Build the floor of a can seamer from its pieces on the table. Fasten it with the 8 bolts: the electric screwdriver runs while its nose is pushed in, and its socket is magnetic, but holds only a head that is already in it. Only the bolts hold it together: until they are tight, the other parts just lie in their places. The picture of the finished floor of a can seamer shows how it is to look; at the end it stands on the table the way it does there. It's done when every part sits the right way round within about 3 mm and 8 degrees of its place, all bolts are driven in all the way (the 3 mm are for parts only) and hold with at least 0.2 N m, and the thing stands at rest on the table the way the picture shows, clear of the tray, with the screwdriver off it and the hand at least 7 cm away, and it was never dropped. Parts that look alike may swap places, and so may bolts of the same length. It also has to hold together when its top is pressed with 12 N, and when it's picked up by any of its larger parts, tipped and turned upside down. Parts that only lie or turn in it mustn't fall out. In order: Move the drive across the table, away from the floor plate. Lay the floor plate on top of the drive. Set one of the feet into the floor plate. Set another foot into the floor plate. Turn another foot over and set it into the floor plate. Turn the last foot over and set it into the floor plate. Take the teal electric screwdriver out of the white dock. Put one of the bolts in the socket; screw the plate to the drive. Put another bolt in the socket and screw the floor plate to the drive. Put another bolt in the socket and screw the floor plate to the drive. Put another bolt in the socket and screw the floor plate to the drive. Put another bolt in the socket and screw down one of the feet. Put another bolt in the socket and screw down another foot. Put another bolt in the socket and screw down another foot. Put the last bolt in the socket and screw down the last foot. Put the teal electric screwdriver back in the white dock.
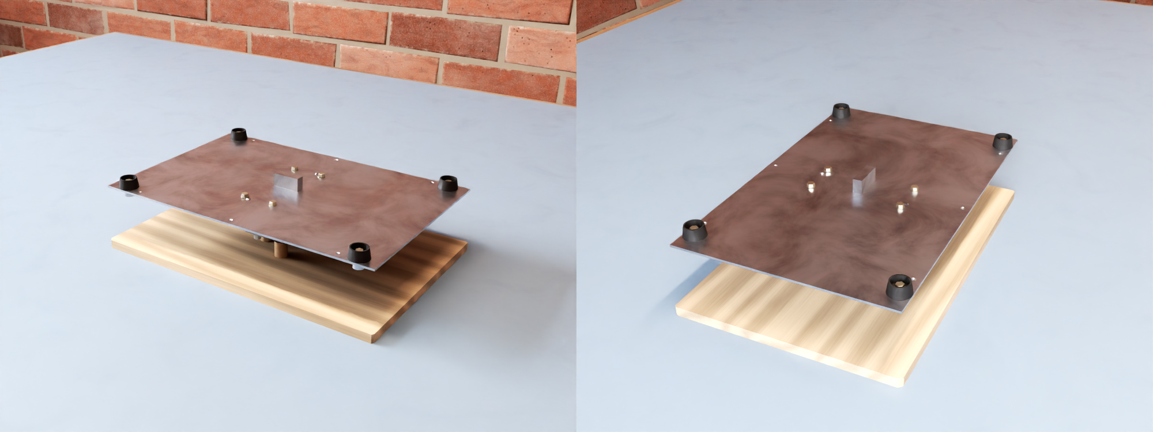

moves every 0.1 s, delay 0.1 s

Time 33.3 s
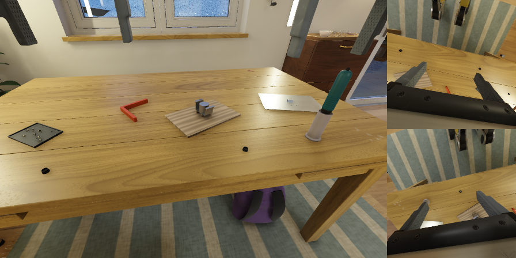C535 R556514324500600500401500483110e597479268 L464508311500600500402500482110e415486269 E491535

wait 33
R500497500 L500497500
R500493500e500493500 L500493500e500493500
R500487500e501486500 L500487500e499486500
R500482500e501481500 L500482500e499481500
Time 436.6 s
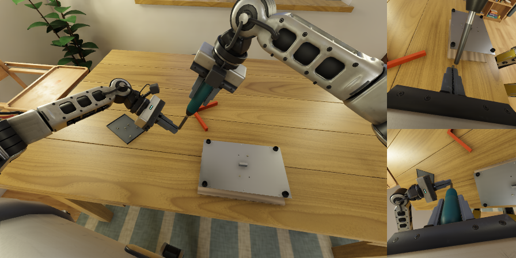C550 R503573338460591510590541487031e579541286 L486612342576562481476499403001e403565294 E518550

R500500501516465496500 L500499500
R499502501512474497500
R497502500507485498500
R500501499503494500500
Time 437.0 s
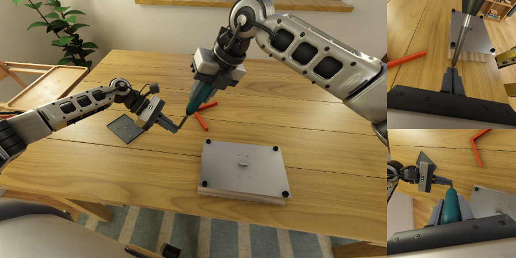C550 R503574338460591510588536531031e578541286 L486612342576562481476499403001e403565295 E518550

hold
R500499500500500500500
hold
hold
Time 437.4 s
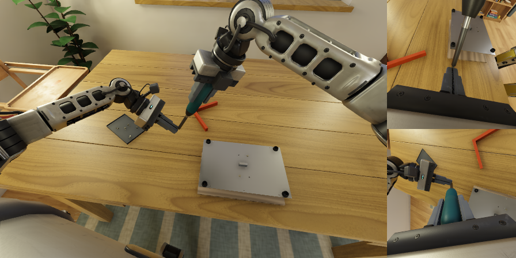C550 R503574338460591510588535532031e578541286 L486612342576562481476499403001e403565295 E518550

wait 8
R500499501
hold
R500500501
hold
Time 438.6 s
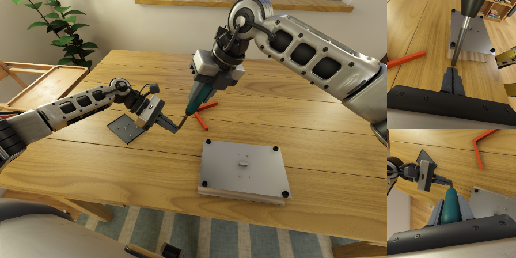C550 R503574338460591510588535532031e578541287 L486612342576562481476499403001e403565295 E518550

R500501501498504501500
R501501500495511502500
R501501499493516502500
R500500499492517502500
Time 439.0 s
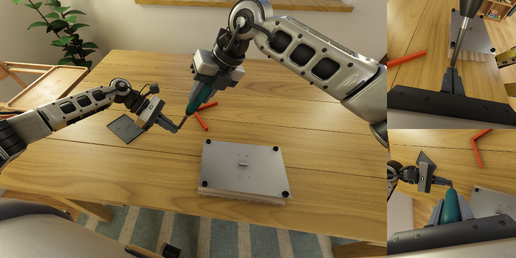C550 R503575339459591510590538521031e578541286 L486612342576562481476499403001e403565295 E518550

R499499499492517502500
R498499499493516502500
R498499500493516502500
R499499503492517502500
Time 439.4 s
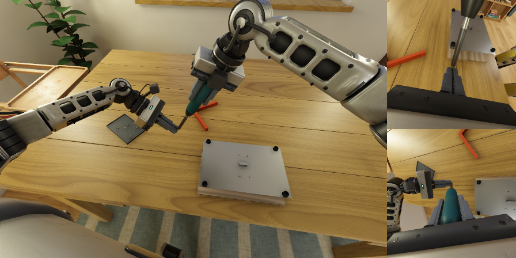C550 R503575338459591510591541493031e578541287 L486612342576562481476499403001e403565295 E518550

R500500503492517502500
R502501500493516502500
R502501499493516502500
R500500498493517502500
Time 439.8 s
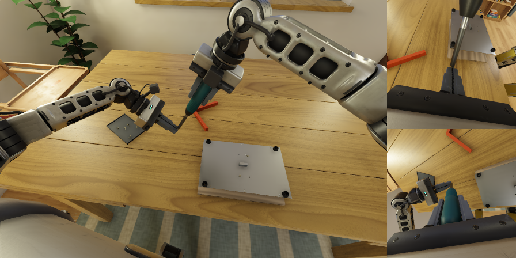C550 R503575339459591510584541466031e578542286 L486612342576562481476499403001e403565295 E518550

R499500498490524503500
R499500499485533504500
R499500500482539505500
R499500500481542505500
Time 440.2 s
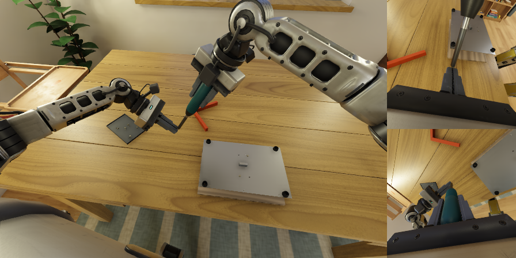C550 R503575338459591510560535428031e578542286 L486612342576562481476499403001e403565295 E518550

R499500499482542505500
R499500498482542505500
R500500499483539505500
R500500501491519503500
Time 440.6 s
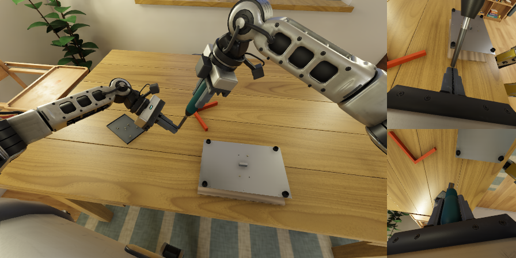C550 R503575338460591511502513401031e578543286 L486612342576562481476499403001e403565295 E518550

R500501500501498501500
R500500499504493500500
R501499499
hold
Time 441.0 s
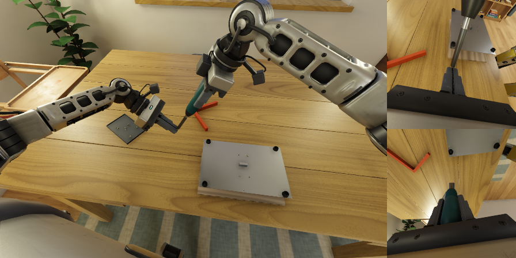C550 R503575338459591511498511401031e578543286 L486612342576562481476500403001e403565295 E518550

R500499500
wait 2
Re504485502
Re504485502
Re504485502
Re504485502
Re504485502
Re504485502
Re504485502
hold
R500499499
hold
R500500500
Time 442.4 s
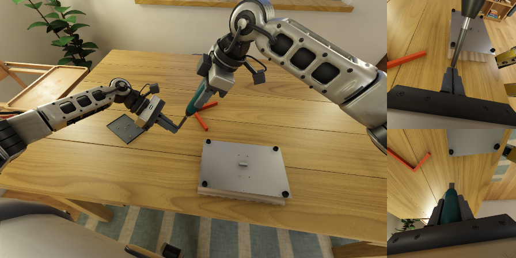C550 R503575338459591511498511401031e578543286 L486612342576562481476499403001e403565295 E518550

R498500500501497499500
R499500500504490499500
R500500499507485499500
R500500500508483499500
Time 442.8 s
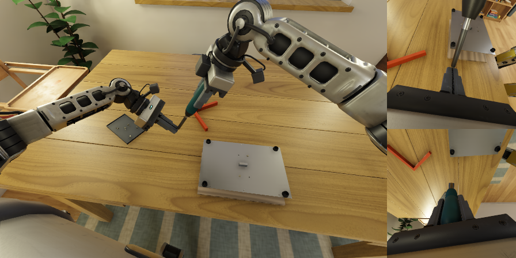C550 R503575338460591511508515401031e578543286 L486612342576562481476499403001e403565295 E518550

R499499501508483498500
R499499503507483498500
R500500501508484498500
R501500500508484498500
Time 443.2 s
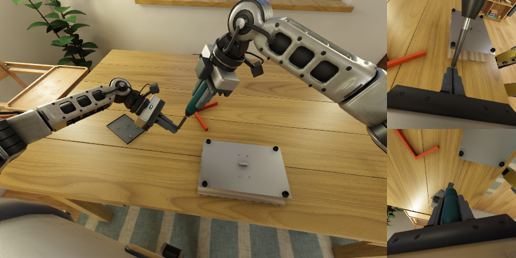C550 R503575338460591510534525409031e578542286 L486612342576562481476500403001e403565295 E518550

R501500499508484498500
R500500498508484498500
R500500499508483498500
R500500501507483498500
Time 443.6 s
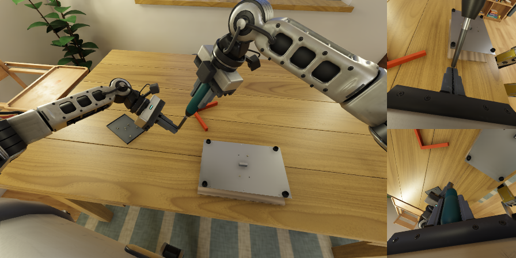C550 R503575338459591511555534424031e579542286 L486612342576562481476499403001e403565295 E518550

R499499502509479497500
R499499502514469496500
R499498501518461495500
R500499499520459495500
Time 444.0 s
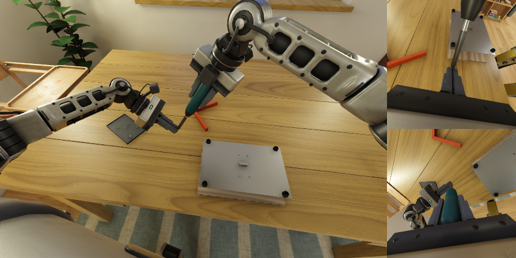C550 R503575338459591510581541458031e578541287 L486612342576562481476500403001e403565295 E518550

R500499500520458495500
R500499501519458495500
R500499500519460495500
R500499500
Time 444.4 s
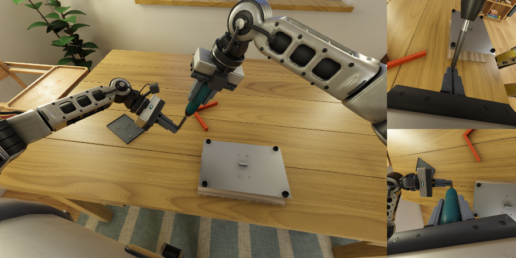C550 R502575338459591510589537525031e579540286 L486612342576562481476500403001e403565295 E518550

R500499501501499500500
R501498502497507501500
R501497501
hold
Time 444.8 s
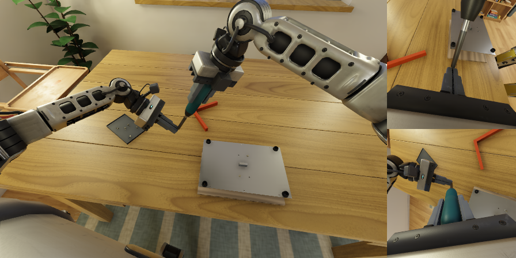C550 R502575338459591510587536533031e578540287 L486612342576562481476499403001e403565295 E518550

hold
hold
hold
Re505487500
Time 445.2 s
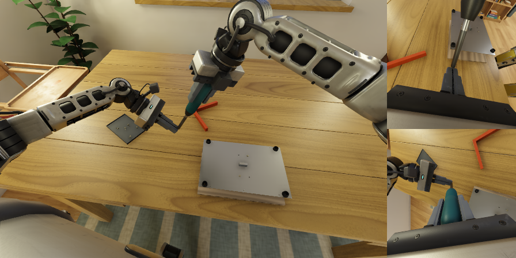C550 R503575338459591510588536532031e579540287 L486612342576562481476500403001e403565295 E518550

hold
hold
hold
hold
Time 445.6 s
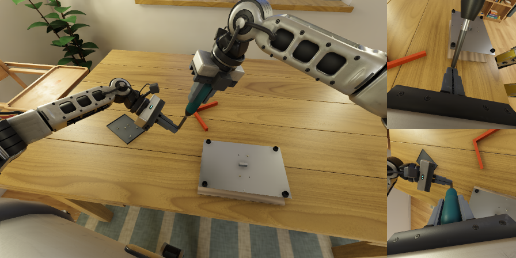C550 R503575338459591510588536532031e579537287 L486612342576562481476500403001e403565295 E518550

hold
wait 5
R500499500
R500500501
R500500501 L500501500500500500514
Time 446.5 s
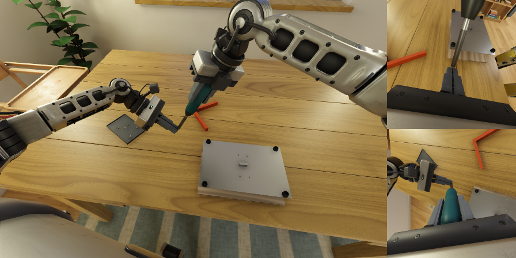C550 R503575338459591510588536532031e579537287 L486612342576562481476499403001e403565295 E518550

L500500500500500500511
hold
R500500499 L500499500
hold
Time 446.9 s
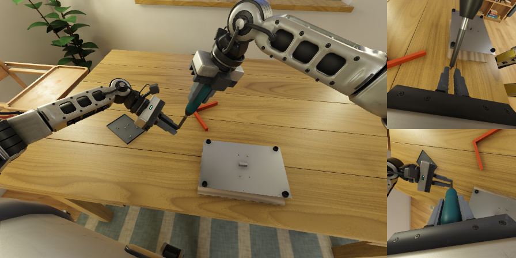C550 R503575339459591511588536532031e579537287 L486612342576562481476499403012e403565295 E518550

hold
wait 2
R501497500
R503493499
R504490499
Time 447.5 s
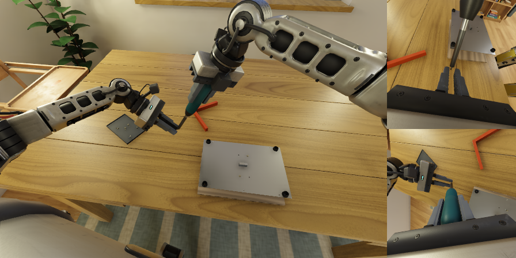C550 R503574339459591511588536532031e580537287 L486612342576562481476499403012e403565294 E518550

R504490498
R502493499
R501496499
hold
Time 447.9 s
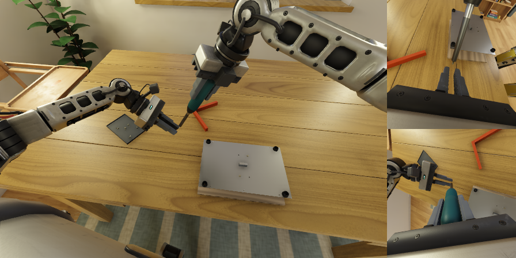C550 R504571338459591511588536532031e581535286 L486612342576562481476499403012e403565295 E518550

R500499500
hold
hold
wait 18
R505499495498504499500 L496499501
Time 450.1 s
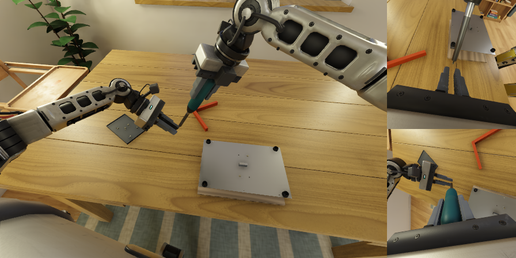C550 R504571338459591511588536532031e581535286 L486612342576562481476499403012e403565295 E518550

R514499488495510498500 L488497503500500500503
R525498478492517496500 L479498505497497503500
R535498472488524494500 L472500507492492508497
R540498467487529492500 L468503510487486513500
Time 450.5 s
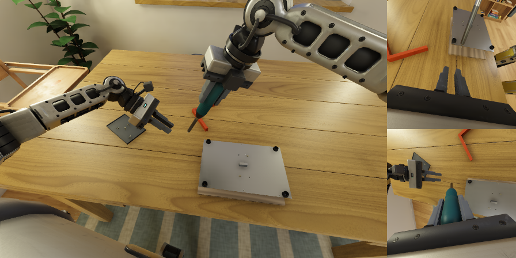C550 R514571330467594510595532505031e589534283 L478612344574565482482493402010e400562294 E518550

R542497465487531491500 L467506510482480518500
R543497464488532490500 L468507510481475520500
R543499463490532490500 L468508509482473521500
R540502464492532490500 L469508509483471520500
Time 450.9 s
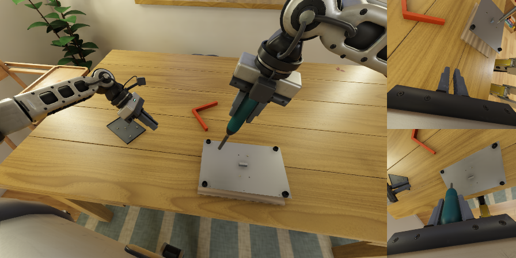C550 R533570315485599505589516457031e602530275 L464615348559579485521467408010e397557294 E518550

R535504467493532490500 L470508510485470520503
R525508477494527491500 L469509511487469520500
R513513489496520493500 L468509512488468519496
R505511497498512496500 L468508512490467518500
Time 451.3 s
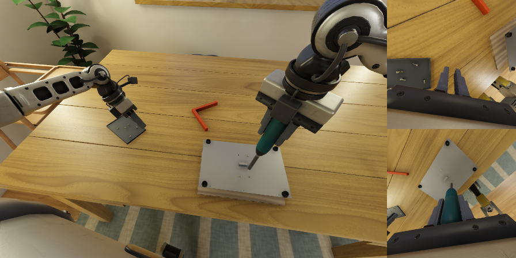C550 R544574305499600501566501425031e607529270 L450618353540591490569463438011e396553295 E518550

R502505499 L469508511492467518500
R501500499500501500500 L468506510494466517500
L469506509495465517500
L473509508497466516500
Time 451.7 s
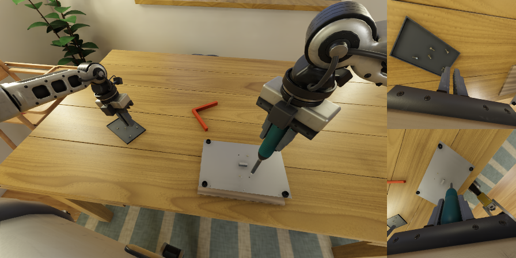C550 R544575305500600500563500422031e607529270 L436621357519598496597480485009e396551296 E518550

L481514505499468515500
L488516503501473512500
L494515501502480509500
L498510500501488505500
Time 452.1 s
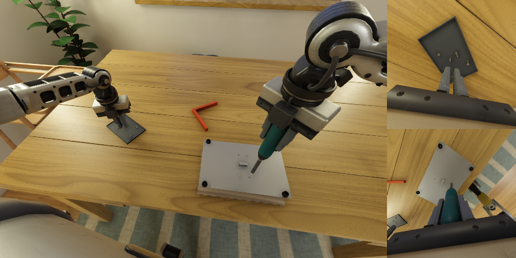C550 R544575304500600500563500422031e607529270 L430627359503600499598497521009e397552297 E518550

L500504500500495502500
hold
hold
hold
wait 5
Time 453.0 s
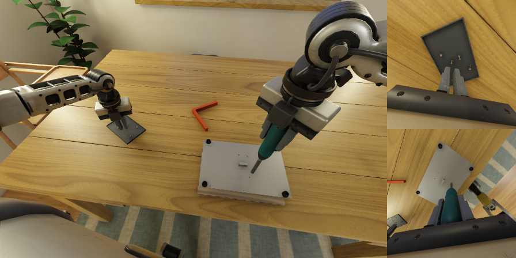C550 R544575305500600500563500422031e607529270 L430629359500600500596500529009e398553297 E518550

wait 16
R500500500 L499501500
R500504499 L498505501500496500500
R499509499 L498511503500493500500
R499510499 L499512503501494500500
R500507500 L499510501
